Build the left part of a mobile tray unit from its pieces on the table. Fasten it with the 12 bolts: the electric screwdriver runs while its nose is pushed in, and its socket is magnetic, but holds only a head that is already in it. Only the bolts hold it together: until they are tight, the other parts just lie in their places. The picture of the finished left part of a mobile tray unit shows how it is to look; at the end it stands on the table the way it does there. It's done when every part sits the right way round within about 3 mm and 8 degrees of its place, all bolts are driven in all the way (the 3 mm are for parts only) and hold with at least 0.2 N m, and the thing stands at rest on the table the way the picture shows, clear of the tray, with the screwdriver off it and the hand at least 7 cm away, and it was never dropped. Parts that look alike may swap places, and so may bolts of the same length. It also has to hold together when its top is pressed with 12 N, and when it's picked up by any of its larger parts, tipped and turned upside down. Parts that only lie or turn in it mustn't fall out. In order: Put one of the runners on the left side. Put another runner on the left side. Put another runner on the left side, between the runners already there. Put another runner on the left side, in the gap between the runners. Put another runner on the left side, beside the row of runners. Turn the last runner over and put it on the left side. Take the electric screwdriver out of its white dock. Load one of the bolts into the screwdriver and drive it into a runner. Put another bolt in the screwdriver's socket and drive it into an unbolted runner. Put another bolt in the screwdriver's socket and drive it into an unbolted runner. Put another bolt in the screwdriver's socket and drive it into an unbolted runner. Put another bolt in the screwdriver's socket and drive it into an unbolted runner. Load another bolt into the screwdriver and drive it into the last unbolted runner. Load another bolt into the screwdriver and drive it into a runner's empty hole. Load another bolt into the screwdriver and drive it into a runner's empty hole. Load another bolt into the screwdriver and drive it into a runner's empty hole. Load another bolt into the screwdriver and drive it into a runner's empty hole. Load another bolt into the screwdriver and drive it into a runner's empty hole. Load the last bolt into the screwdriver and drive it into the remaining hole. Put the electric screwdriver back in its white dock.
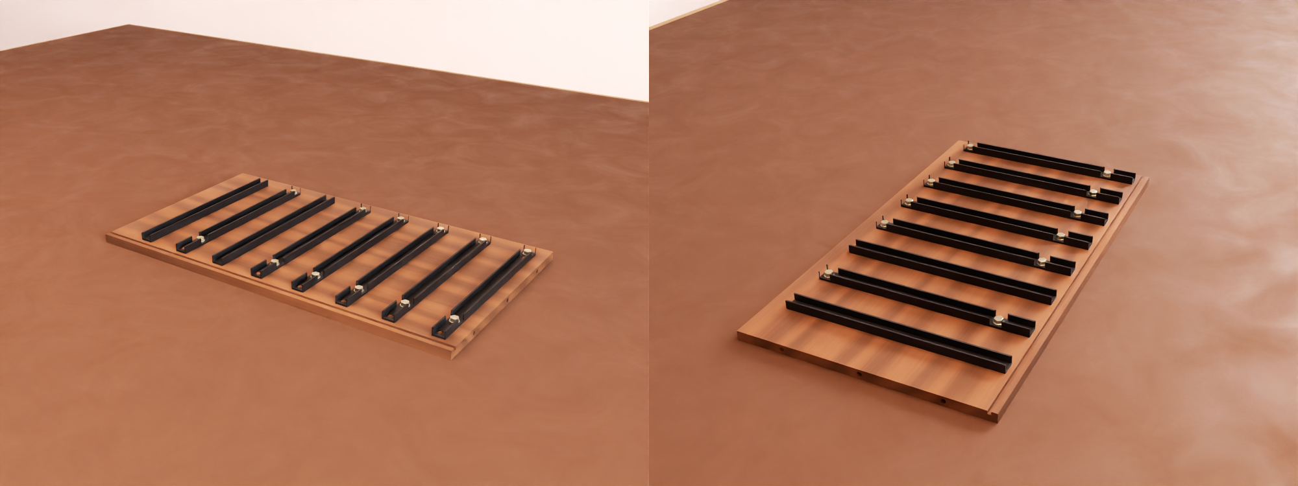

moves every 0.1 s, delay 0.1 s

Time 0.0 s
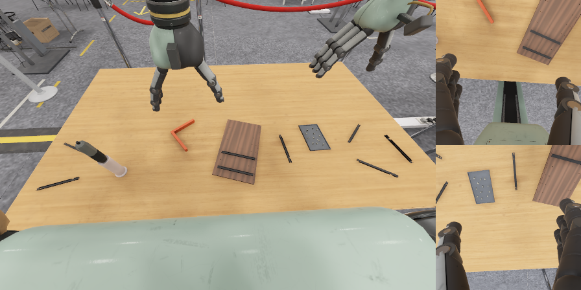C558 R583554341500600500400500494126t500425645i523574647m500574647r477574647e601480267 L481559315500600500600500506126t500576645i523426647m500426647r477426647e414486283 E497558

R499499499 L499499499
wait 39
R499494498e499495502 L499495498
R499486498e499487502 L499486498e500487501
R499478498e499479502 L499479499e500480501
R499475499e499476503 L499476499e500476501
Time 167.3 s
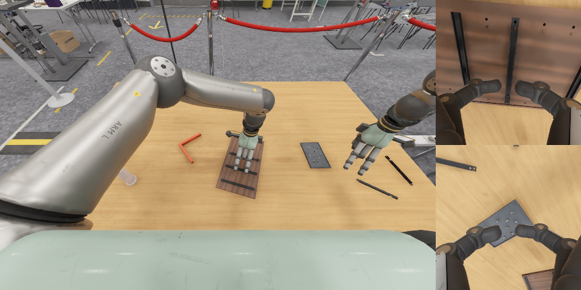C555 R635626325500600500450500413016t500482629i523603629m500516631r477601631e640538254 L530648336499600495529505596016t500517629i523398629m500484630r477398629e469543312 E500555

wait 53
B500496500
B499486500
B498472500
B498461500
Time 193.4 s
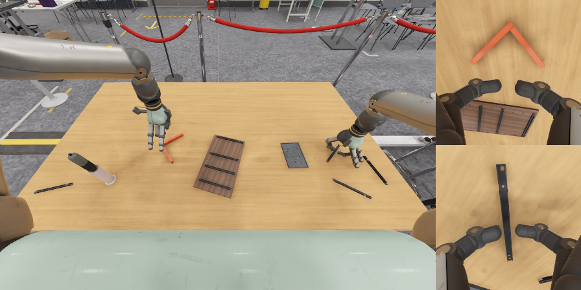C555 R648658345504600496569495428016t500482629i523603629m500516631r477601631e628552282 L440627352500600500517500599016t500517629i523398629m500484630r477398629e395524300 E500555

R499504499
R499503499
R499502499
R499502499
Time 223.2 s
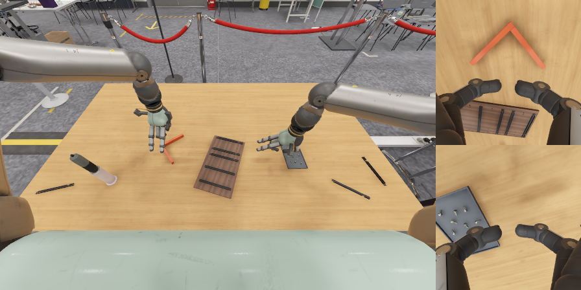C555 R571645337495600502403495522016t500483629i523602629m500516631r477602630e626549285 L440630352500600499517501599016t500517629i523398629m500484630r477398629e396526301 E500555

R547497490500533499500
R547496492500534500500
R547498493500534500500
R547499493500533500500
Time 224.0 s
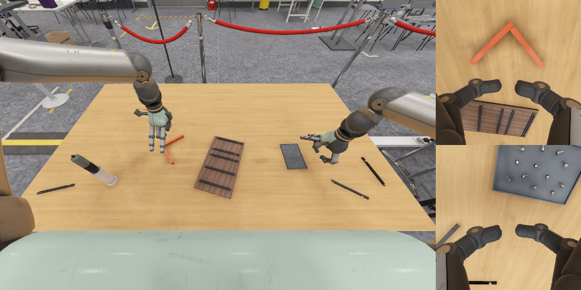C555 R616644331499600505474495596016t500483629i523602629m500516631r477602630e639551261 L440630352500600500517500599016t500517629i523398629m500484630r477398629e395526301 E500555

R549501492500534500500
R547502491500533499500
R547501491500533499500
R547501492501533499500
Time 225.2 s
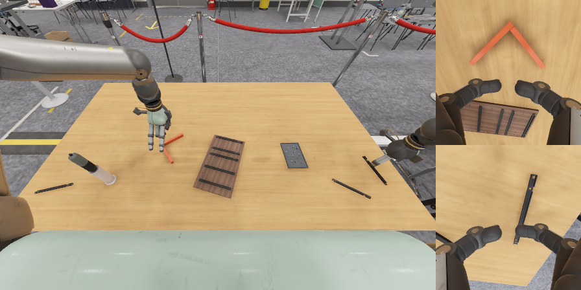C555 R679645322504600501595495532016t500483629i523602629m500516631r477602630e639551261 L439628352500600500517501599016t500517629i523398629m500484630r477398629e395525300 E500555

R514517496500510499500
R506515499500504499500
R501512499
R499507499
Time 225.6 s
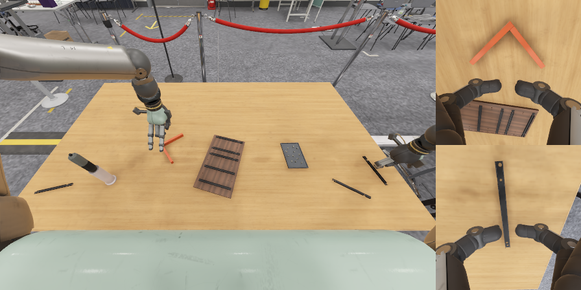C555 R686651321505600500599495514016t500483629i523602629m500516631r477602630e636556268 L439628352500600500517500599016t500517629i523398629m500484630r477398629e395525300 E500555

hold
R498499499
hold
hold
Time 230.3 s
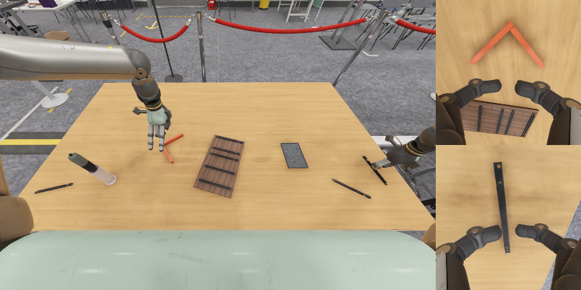C555 R686655321505600500599495514016t500483629i523602629m500516631r477602630e635557269 L439628352500600500517500599016t500517629i523398629m500484630r477398629e395525300 E500555

R497503498501500500500
R498503498
R498504499
R498504500
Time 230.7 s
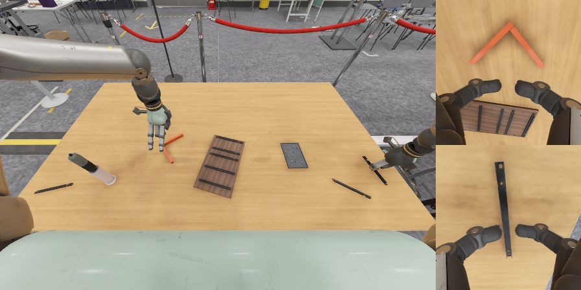C555 R686657321505600501599495514016t500483629i523602629m500516631r477602630e636558268 L439628352500600500517500599016t500517629i523398629m500484630r477398629e395525300 E500555

R498504500
R499504499
R499504499
R499504499
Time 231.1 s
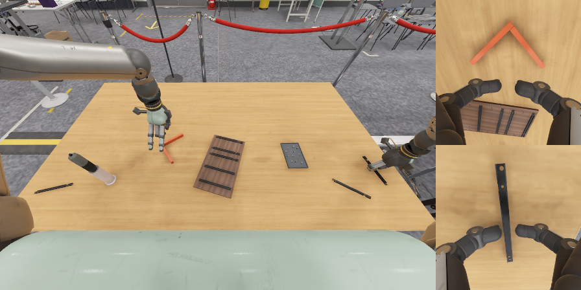C555 R686659322505600501599495514016t500483629i523602629m500516631r477602630e635559269 L439628352500600500517500599016t500517629i523398629m500484630r477398629e395525300 E500555

R499504499
R499503499
R499498499
hold
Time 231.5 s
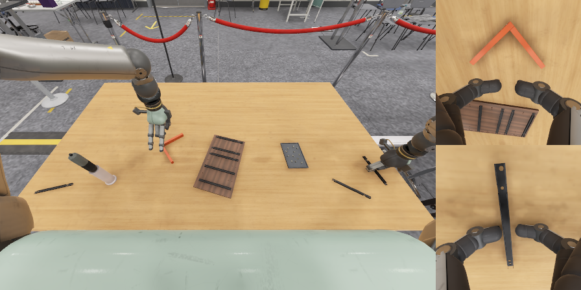C555 R686661322505600501599495514016t500483628i523602629m500516631r477602630e635561271 L440628352500600500517500599016t500517629i523398629m500484630r477398629e395525300 E500555

Rt500499501
hold
hold
hold
hold
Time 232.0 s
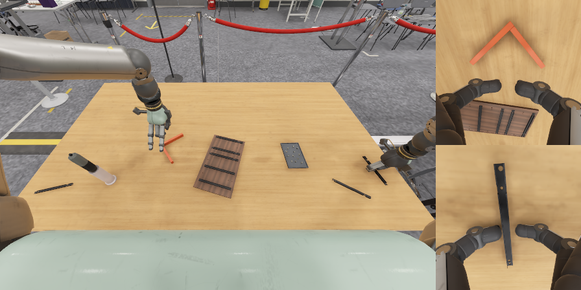C555 R686661322505600501599495514016t500483629i523602629m500516631r477602630e635560270 L439628352500600500517500599016t500517629i523398629m500484630r477398629e395525300 E500555

hold
hold
hold
Rt500500501
hold
hold
Rt500499501
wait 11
R499498498
R499497498
hold
R498498499
Rt500502499m500499500
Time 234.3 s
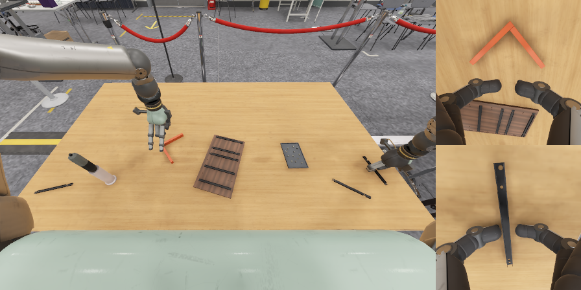C555 R686660321505600501599495514017t500482630i523602629m500516631r477602630e635560270 L439628352500600500517500599016t500517629i523398629m500484630r477398629e395525300 E500555

Rt500505499m500495500
hold
Rt500504500m500495500
Rt500504500m500495500
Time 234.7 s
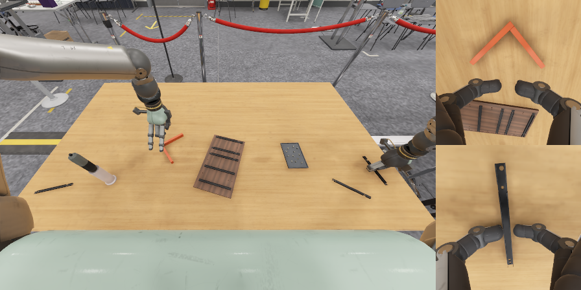C555 R685660322505600501599495514010t500485629i523602629m500513631r477602630e635560270 L439628352500600500517500599016t500517629i523398629m500484630r477398629e395525300 E500555

Rm500495500
Rt500499500m500499500
Rt500501499i500499501m500497498
R499499499t500502497i500495505m500495496r500497503
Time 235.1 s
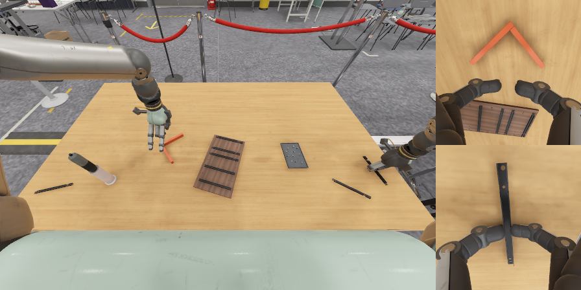C555 R686660322505600501599495514005t500487629i523602629m500510631r477602630e635560270 L439628352500600500517500599016t500517629i523398629m500484630r477398629e395525300 E500555

Rt500502498i500494505r500495504
Rt500503498i500494505m500495498r500494505
Ri500496503r500495504
Rt500504498i500498501m500494497r500494505
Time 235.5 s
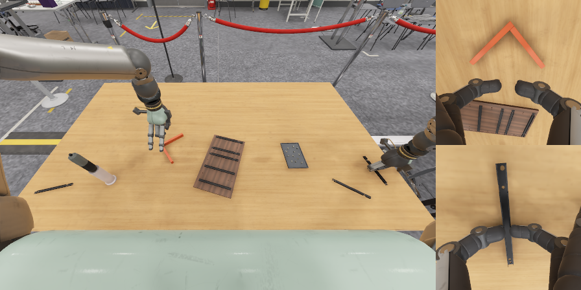C555 R686660322505600501599495514004t500487628i523594636m500509630r477597634e635560270 L439628352500600500517500599016t500517629i523398629m500484630r477398629e395525300 E500555

Ri500498501m500493497r500493505
Ri500499501
Ri500499500
Rr500496502
Rr500496503
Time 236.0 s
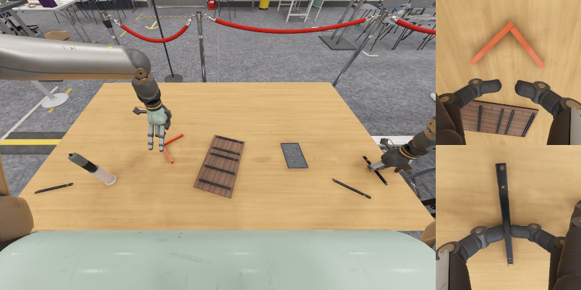C555 R686660322505600501599495514004t500487629i523590639m500509630r477589639e635560270 L439628352500600500517500599016t500517629i523398629m500484630r477398629e395525300 E500555

Rr500495503
Rr500496502
Rr500499500
Ri500501500r500497502
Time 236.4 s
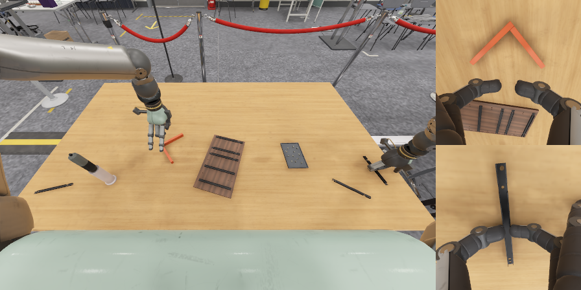C555 R686660322506600501599494514004t500487629i523588640m500509631r477587641e635560270 L439628352500600500517500599016t500517629i523398629m500484630r477398629e395525300 E500555

Rr500495503
hold
Rr500497502
Ri500498501
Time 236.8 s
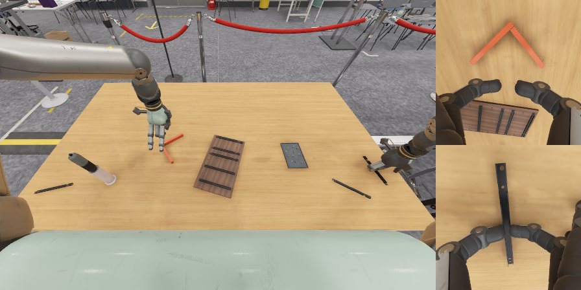C555 R686660322506600501599494514004t500487629i523590640m500509631r477587641e635560270 L439628352500600500517500599016t500517629i523398629m500484630r477398629e395525300 E500555

hold
Ri500497502r500498501
Ri500496502r500499500
Rr500499501
Rr500496502
Ri500494503r500496502
Ri500493504m500493496r500500499
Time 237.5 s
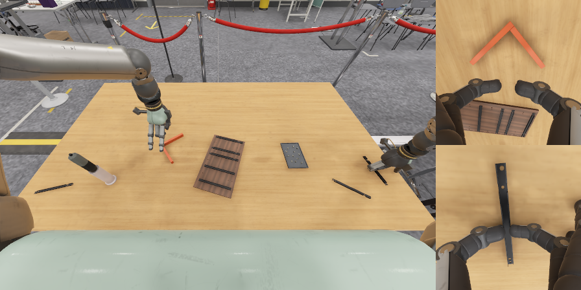C555 R686660322506600501599494514004t500487629i523588640m500508631r477587641e635560270 L440628352500600500517500599016t500517629i523398629m500484630r477398629e395525300 E500555

hold
Ri500494503
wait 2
Ri500494503
Ri500493503
hold
Ri500493504
Ri500494503
hold
Ri500493503
hold
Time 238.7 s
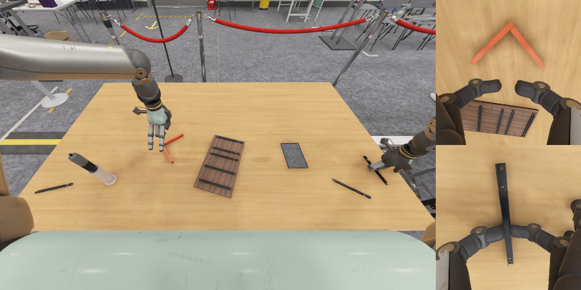C555 R686660322506600501599494514004t500487629i523584642m500508631r477586642e635560269 L440628352500600500517500599016t500517629i523398629m500484630r477398629e395525300 E500555

Ri500494503
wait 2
R497499498
R497496498
R497491498
R497486499i500495503
R495481499500498501500
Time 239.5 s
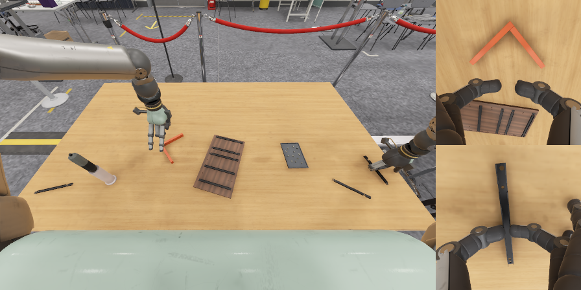C555 R686658322506600501599494514004t500487629i523580644m500508631r477584643e635559269 L439628352500600500517500599016t500517629i523398629m500484630r477398629e395525300 E500555

R491479499500495500500
R486482501500491500500
R482487503500488500500
R478491504500485500500
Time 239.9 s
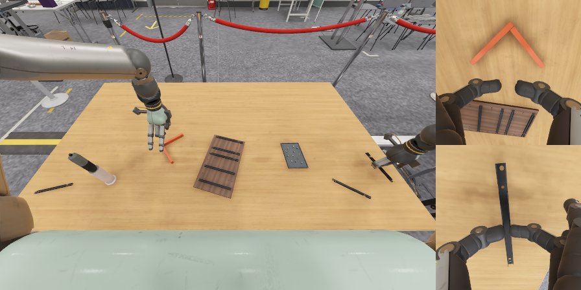C555 R683652322505600501598495519004t500487629i523578645m500508631r477584643e638555264 L439628352500600500517500599016t500517629i523398629m500484630r477398629e395525300 E500555

R475494503500483500500
R473495504500482501500
R474495504500483501500
R473495504500482500500
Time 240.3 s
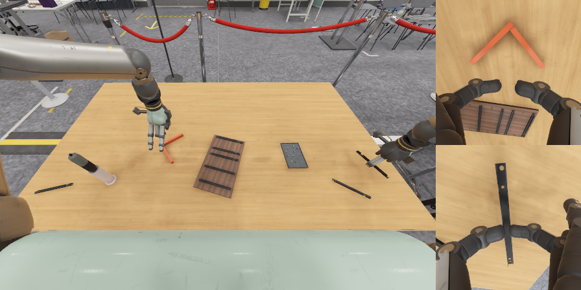C555 R672648324505600502589495545004t500487629i523578645m500508631r477584643e640553259 L439628352500600500517500599016t500517629i523398629m500484630r477398629e395525300 E500555

R473496504500482500500
R473496504500482500500t500504498
R473496504500482501500
R474495505500482501500
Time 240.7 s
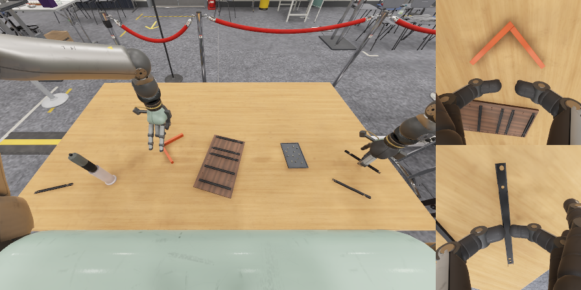C555 R661647326504600503574495567004t500487629i523578645m500508631r477584643e641552256 L439628352500600500517500599016t500517629i523398629m500484630r477398629e395525300 E500555

R475495505500482500500
R474495505500482500500
R473495504500482500500e499496504
R473495504500482500500
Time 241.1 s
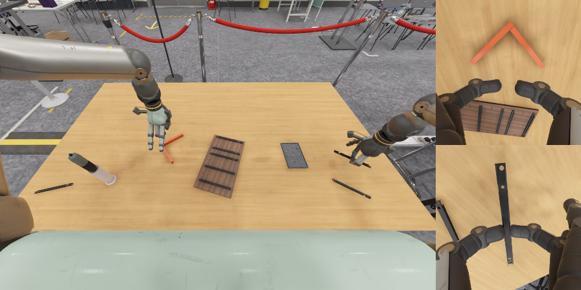C555 R650646329503600504553495585004t500487629i523578645m500508631r477584643e641551256 L440628352500600500517500599016t500517629i523398629m500484630r477398629e395525300 E500555

R474495504500482500500
R474496504500482501500
R473497504500482501500
R473497504500482500500
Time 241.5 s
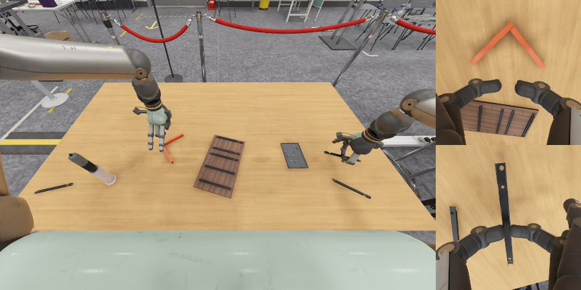C555 R639644331501600505528495596004t500487629i523578645m500508631r477584643e641550257 L440628352500600500517500599016t500517629i523398629m500484630r477398629e395525300 E500555

R473496504500482500500
R473495504500482500500
R474496504500482500500
R473497504500482500500
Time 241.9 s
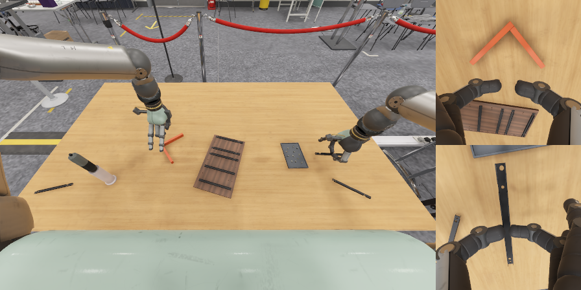C555 R627643333500600505501495600004t500487629i523578645m500508631r477584643e640550260 L440628352500600500517500599016t500517629i523398629m500484630r477398629e395525300 E500555

R473498503500482500500e495496512
R473498503500482500500
R473497504500482501500
R474498504500482501500
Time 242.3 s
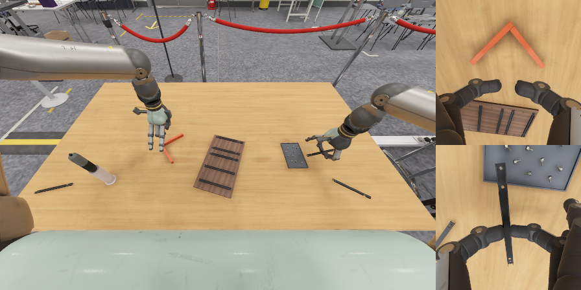C555 R616642335499600505473495596004t500487629i523578645m500508631r477584643e638549265 L440628352500600500517500599016t500517629i523398629m500484630r477398629e395525300 E500555

R474498505501482500500
R473498505501482500500
R473497504500482500500
R473497504500482500500
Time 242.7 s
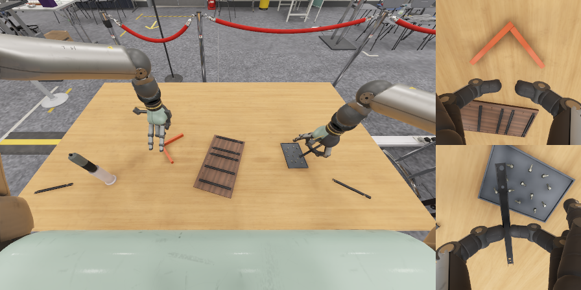C555 R605642337497600505448495586004t500487629i523578645m500508631r477584643e636549270 L440628352500600500517500599016t500517629i523398629m500484630r477398629e395525300 E500555

R473498504500482500500
R474499504500482500500e489495519
R474499504500482500500 Le502501501
R474499504500482500500e488497518
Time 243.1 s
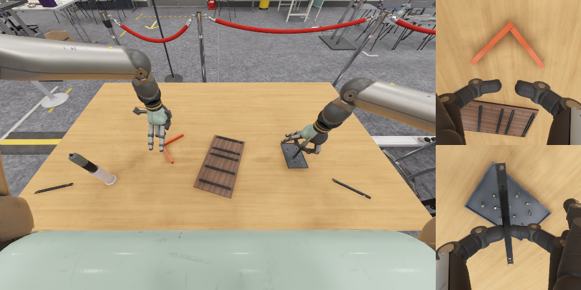C555 R593643339496600503427495568004t500487629i523578645m500508631r477584643e632549277 L440629352500600499517501599016t500517629i523398629m500484630r477398629e396525300 E500555

R474499503500482500500
R473496504501482500500
R474499502500482500500
R474500504500481500500
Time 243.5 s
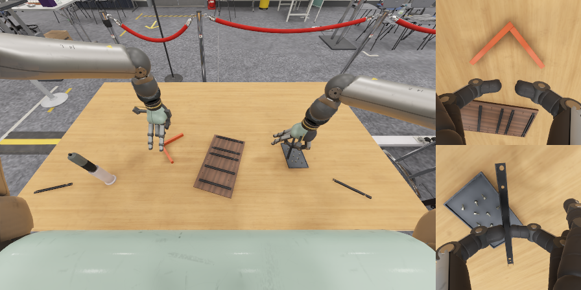C555 R582641341495600502411495546004t500487629i523578645m500508631r477584643e627546283 L440627352500600500517500599016t500517629i523398629m500484630r477398629e396524300 E500555

R474500505500482500500
R474500505500482500500
R474499504500482500500
R474499503500482500500
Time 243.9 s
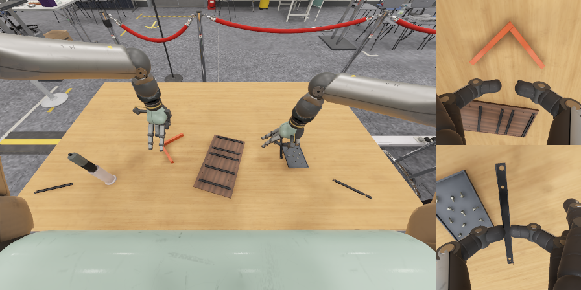C555 R571641343495600500402495520004t500487629i523578645m500508631r477584643e621546291 L440627352500600500517500599016t500517629i523398629m500484630r477398629e396524300 E500555

R474499504501482501500e481496517
R474500505501482501500 Le502500502
R474500505500482500500e478498518
R474501503500482500500
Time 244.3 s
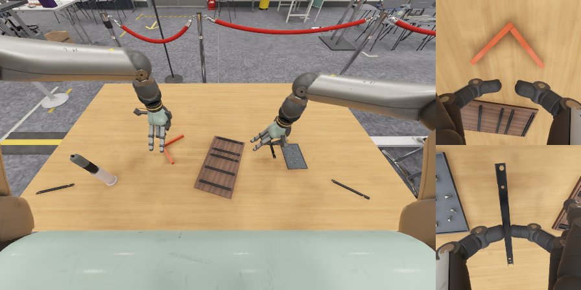C555 R560643346494600500400494492004t500487629i523578645m500508631r477584643e614546298 L440629352500600500517500599016t500517629i523398629m500484630r477398629e396525300 E500555

R474499504501482500500
R475502502500482500500
R473500504500482500500
R474500505500482500500
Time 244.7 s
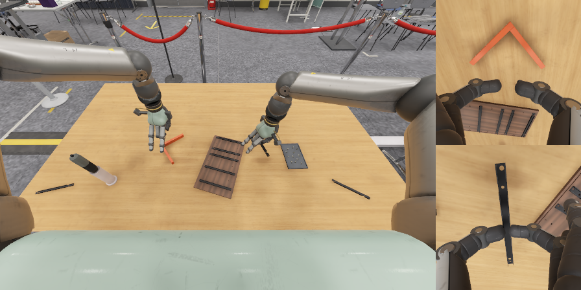C555 R549644347495600498406495465004t500487629i523578645m500508631r477584643e605546304 L440629352500600500517500599016t500517629i523398629m500484630r477398629e396525300 E500555

R473500505500482500500
R474501504501482500500
R475502504501482500500e473497511
R475501504500482500500
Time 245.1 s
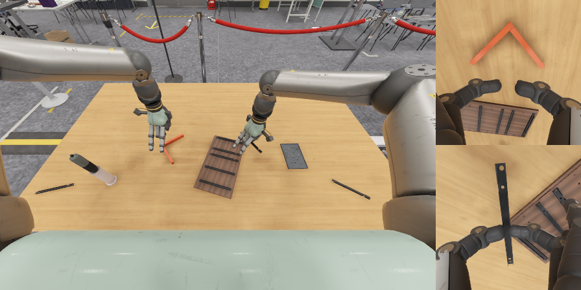C555 R537644349496600497420495441004t500487629i523578645m500508631r477584643e594546310 L440629352500600500517500599016t500517629i523398629m500484630r477398629e396525300 E500555

R474500504500482500500
R474500504500483500500
R475502503500482500500
R476502503501482501500
